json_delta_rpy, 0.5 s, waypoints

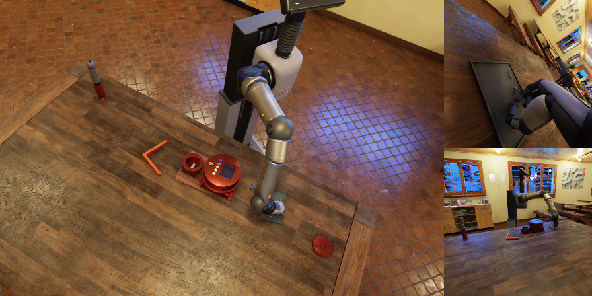R 491 -249 4, 1 3 -100, 38 92 4, 4, tips 15 27 91, 15 51 92, 6 36 62, -8 34 56. Base. Camera 652 -750 1168, -39 35 -85, 53 84 10

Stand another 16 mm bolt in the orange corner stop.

{"arm": {"position": {"x": 0.0, "y": 0.0, "z": -4.0}, "rotation": {"roll": 0.0, "pitch": -0.3, "yaw": 0.5}, "thumb": {"thumb_x": 0.1, "thumb_y": 0.1, "thumb_z": 0.0}, "index": {"index_x": -0.1, "index_y": 0.2, "index_z": 0.1}, "middle": {"middle_x": -0.1, "middle_y": 0.1, "middle_z": 0.2}, "ring": {"ring_x": 0.0, "ring_y": 0.2, "ring_z": 0.2}}, "base": {"forward": 0.5, "left": -0.1, "turn_left": 0.0}}
